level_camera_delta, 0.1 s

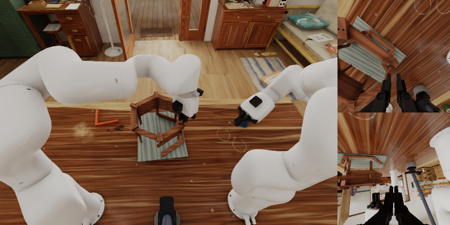R 314 589 440, -72 57 -39, 40 -11 -91, 2. L 64 557 439, 1 100 0, 72 -1 -70, 11. Camera 804, 0 77 64, 100 0 0

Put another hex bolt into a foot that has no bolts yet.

R447486513496492519498 L531460486500512501500
